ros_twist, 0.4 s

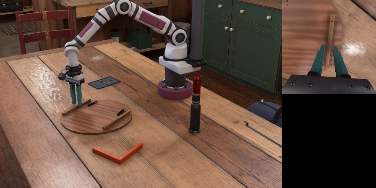R 479 -80 800, 1 0 -100, 43 -90 0, 23. Camera 964 1347 1509, -45 -79 -41, -86 50 -2

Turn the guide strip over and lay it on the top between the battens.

twist: {linear: {x: 0.018, y: 0.180, z: 0.066}, angular: {x: 0.12, y: -0.03, z: 0.55}}
gripper: {position: 0.034}
